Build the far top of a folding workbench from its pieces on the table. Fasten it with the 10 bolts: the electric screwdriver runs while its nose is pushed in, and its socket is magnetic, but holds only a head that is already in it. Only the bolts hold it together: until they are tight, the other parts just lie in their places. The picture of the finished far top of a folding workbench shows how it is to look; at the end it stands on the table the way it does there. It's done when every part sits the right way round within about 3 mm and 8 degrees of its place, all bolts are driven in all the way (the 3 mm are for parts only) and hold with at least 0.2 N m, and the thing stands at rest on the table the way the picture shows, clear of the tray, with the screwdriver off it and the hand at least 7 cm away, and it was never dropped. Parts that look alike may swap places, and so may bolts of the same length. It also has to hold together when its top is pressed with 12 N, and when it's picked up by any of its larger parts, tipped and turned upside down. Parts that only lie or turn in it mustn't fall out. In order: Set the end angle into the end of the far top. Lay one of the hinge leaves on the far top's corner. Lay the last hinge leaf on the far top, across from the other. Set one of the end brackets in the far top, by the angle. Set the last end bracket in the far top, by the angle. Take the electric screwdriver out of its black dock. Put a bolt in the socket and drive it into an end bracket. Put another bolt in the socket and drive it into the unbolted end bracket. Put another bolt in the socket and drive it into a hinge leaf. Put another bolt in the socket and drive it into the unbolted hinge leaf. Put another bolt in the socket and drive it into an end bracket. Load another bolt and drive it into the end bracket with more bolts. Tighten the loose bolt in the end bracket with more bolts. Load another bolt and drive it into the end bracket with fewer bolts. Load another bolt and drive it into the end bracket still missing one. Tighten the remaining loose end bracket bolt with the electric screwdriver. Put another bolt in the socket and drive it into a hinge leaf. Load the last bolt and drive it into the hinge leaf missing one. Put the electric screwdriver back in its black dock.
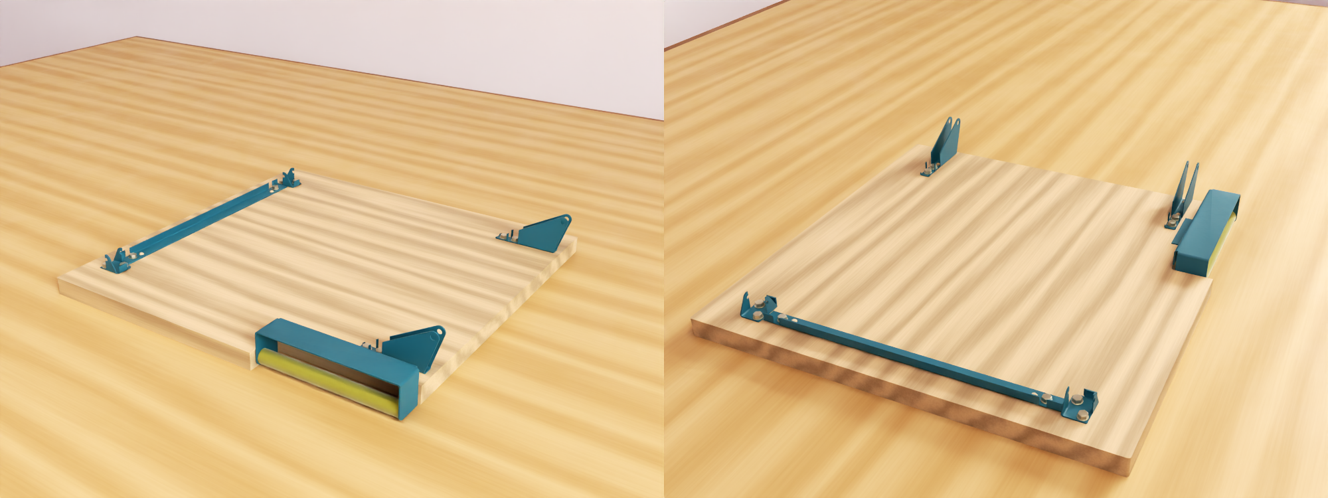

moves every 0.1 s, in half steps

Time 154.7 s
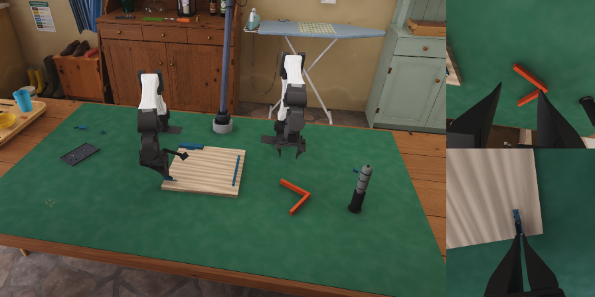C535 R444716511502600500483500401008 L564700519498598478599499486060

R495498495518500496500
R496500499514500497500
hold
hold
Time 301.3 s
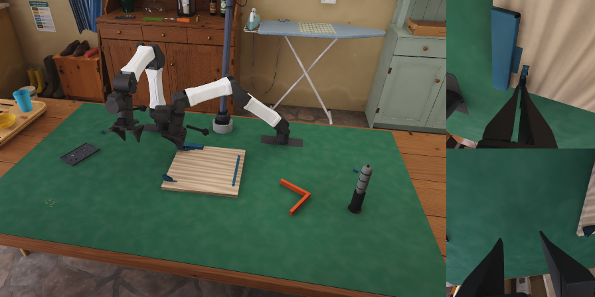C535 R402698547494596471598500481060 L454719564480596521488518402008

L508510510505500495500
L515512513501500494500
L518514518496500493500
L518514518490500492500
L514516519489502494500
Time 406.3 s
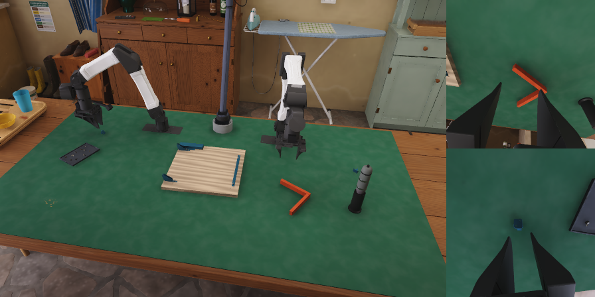C535 R346715607495600501474499404026 L564700520499598479599499487060

R524514499496556501500
R514510499498538500500
hold
hold
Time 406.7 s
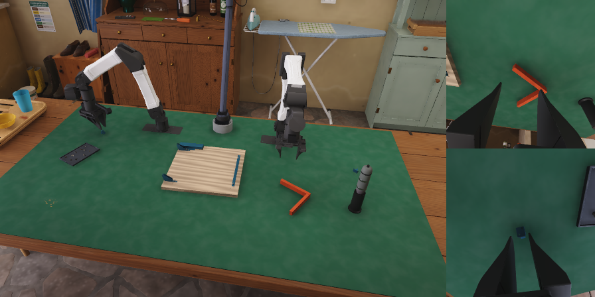C535 R348717606495600501454498411026 L564700520499598479599499487060

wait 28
R500500502
R500514502 L500500500500500500500
R500528502500502500500 L500502500
R501536504
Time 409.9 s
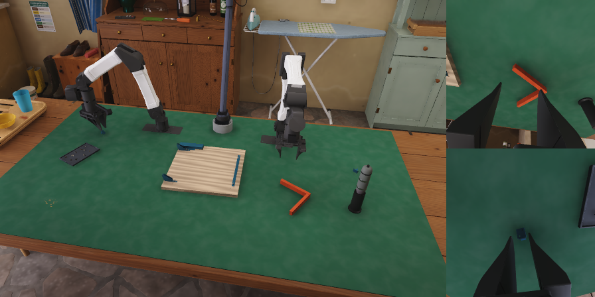C535 R348719607495600501454498411026 L564701520498598479599499486060

R501538504
R502532502500502498500
R502524500
hold
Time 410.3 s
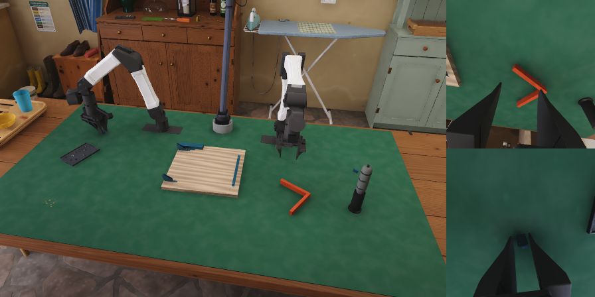C535 R348724607495600501454498411026 L564701520499598479599499486060

R500508502500502500484
hold
hold
hold
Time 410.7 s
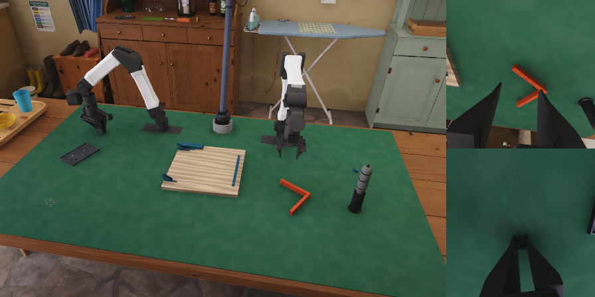C535 R348725607495600500453498412015 L564701520499598479599499486060

R504502501 L498500498500500500503
R502488502500502500494 L484496491497508503500
R500472502500502500504 L467492481491516506493
R500448498500500502500 L438486469484528510500
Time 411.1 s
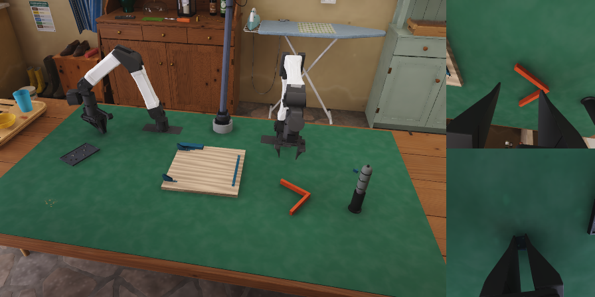C535 R349723607496600500453498412015 L562700519496597477598500483061

R498430492501496504500 L414482462480538513492
R504424479497486505500 L395478460477546515500
R512432461491470504500 L387474461477550517497
R527448435486448503500 L383474468477550517500
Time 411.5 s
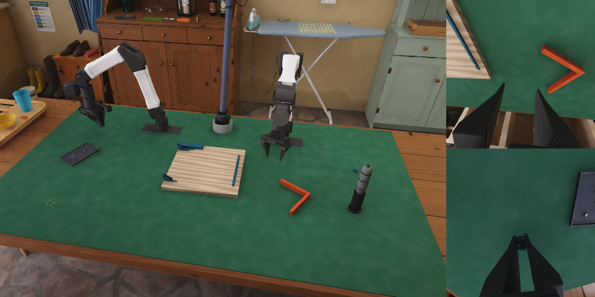C535 R349712603494600498460496409015 L546697512482593468591504459050

R539460416480430504500 L379474473478550519497
R545468404477418507500 L378474484480550519500
R548470401475414509500 L375474491480550519497
R554470402474412510500 L375474499479550517500
